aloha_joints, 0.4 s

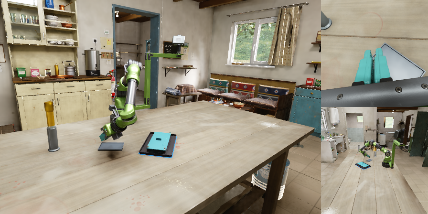R joints 13 53 -19 80 -51 106 -70, 304 -254 62, -75 -20 -64, -25 97 0, 8. Camera 1120 -569 438, -76 60 -25, 61 79 3
[0.221, 0.934, -0.323, 1.388, -0.897, 1.856, -1.230, 0.09]

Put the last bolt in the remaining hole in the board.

[0.220, 0.757, -0.270, 1.513, -0.645, 1.764, -0.987, 0.00]
